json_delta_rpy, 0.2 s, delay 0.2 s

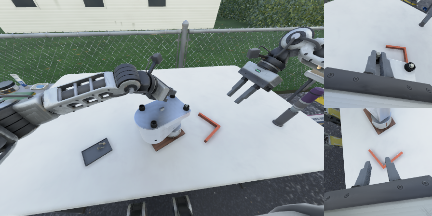R 415 -331 223, -6 50 -87, 99 11 0, 34. L 481 -93 223, 44 -69 -57, -86 -50 -5, 11. Base. Head -7 45. Camera 121 -10 492, 70 -8 -71, -12 -99 0

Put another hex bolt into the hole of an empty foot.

{"left": {"position": {"x": -0.4, "y": 0.0, "z": 0.2}, "rotation": {"roll": -0.2, "pitch": -0.3, "yaw": 0.2}, "grip": 0.00}}
